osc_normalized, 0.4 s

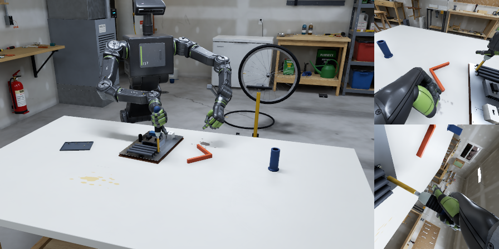R 708 -211 931, 60 -76 -25, 78 63 -4, 0, tips 65 96 78, 21 30 71, 5 29 61, -11 28 56, -27 37 70. L 638 96 857, -17 -61 -77, -98 15 10, 0, tips 21 -44 80, 17 -47 124, 6 -44 74, -10 -40 66, -22 -38 60. Base. Camera 2032 -613 1476, -85 37 -36, 40 92 0

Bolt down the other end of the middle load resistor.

[0.000, -0.002, -0.009, 0.000, 0.000, 0.000, 0.99, 0.000, 0.000, 0.000, 0.000, 0.000, 0.000, 0.000, 0.000, 0.000, 0.000, 0.000, 0.000, 0.000, 0.000, 0.000, 0.000, 0.000, 0.000, 0.000, 0.000, 0.000, 1.00, 0.000, 0.000, 0.000, 0.000, 0.000, 0.000, 0.000, 0.000, 0.000, 0.000, 0.000, 0.000, 0.000, 0.000, 0.000, 0.000, 0.000, 0.000]
